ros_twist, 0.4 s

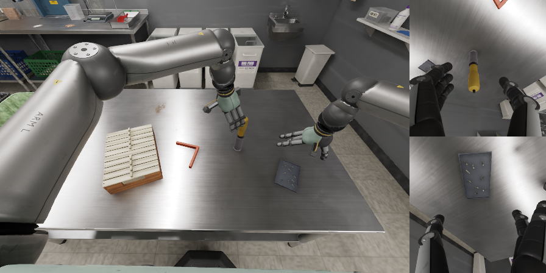R 545 -409 160, 15 -8 -99, 45 90 0, 126, tips 0 -75 145, 23 103 129, 0 74 147, -23 100 131. L 640 -94 256, 20 -22 -96, 89 44 8, 89, tips 0 51 146, 23 -55 148, 0 -56 147, -23 -55 148. Base. Camera 134 -1 705, 66 1 -75, 2 -100 0

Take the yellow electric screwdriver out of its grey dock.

right_twist: {linear: {x: 0.000, y: 0.000, z: 0.000}, angular: {x: 0.00, y: 0.00, z: 0.00}}
right_gripper: {position: 0.126}
right_thumb: {thumb_x: 0.000, thumb_y: 0.000, thumb_z: 0.000}
right_index: {index_x: 0.000, index_y: 0.000, index_z: 0.000}
right_middle: {middle_x: 0.000, middle_y: 0.000, middle_z: 0.000}
right_ring: {ring_x: 0.000, ring_y: 0.000, ring_z: 0.000}
left_twist: {linear: {x: 0.056, y: -0.143, z: 0.019}, angular: {x: -0.23, y: 0.05, z: 0.54}}
left_gripper: {position: 0.077}
left_thumb: {thumb_x: 0.000, thumb_y: -0.011, thumb_z: 0.000}
left_index: {index_x: 0.000, index_y: 0.010, index_z: 0.000}
left_middle: {middle_x: 0.000, middle_y: 0.011, middle_z: 0.000}
left_ring: {ring_x: 0.000, ring_y: 0.010, ring_z: 0.000}
cmd_vel: {linear: {x: 0.000, y: 0.000}, angular: {z: 0.000}}
